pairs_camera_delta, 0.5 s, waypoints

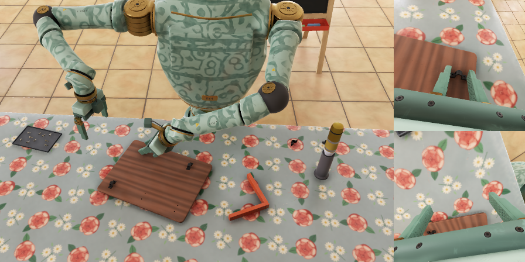R -349 -22 1308, 2 71 71, 40 -65 64, 110. L -178 56 1327, -65 29 71, 40 -66 64, 32. Base. Camera 1012, -1 -71 -71

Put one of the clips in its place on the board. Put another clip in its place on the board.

R: position x=+0 y=+0 z=+0 grip=+1 | L: position x=+2 y=+7 z=+7 rotation rx=-0.1 ry=+0.0 rz=+0.0 grip=-1
